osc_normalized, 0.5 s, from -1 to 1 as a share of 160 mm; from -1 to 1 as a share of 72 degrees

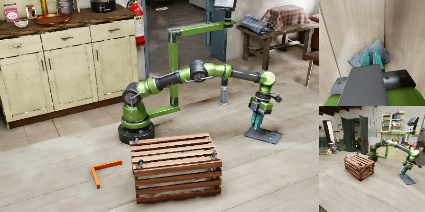R 267 471 56, 3 -24 -97, -99 -12 0, 12. Camera 1514 -548 981, -81 36 -46, 42 90 -4

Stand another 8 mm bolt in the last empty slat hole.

[-0.010, 0.015, -0.194, 0.000, 0.000, 0.007, 0.74]
